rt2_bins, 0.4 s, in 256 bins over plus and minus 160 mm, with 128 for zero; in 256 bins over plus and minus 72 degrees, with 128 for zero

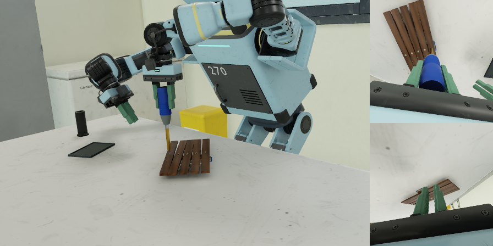R 528 -41 108, -20 54 -82, -94 -34 0, 12. L 532 164 183, 0 -1 -100, 33 -94 1, 36. Base. Camera 1299 1245 453, -59 -77 -24, -78 63 -8

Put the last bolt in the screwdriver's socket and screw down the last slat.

0 128 128 128 128 128 128 227 128 127 124 128 128 128 255 128 128 128
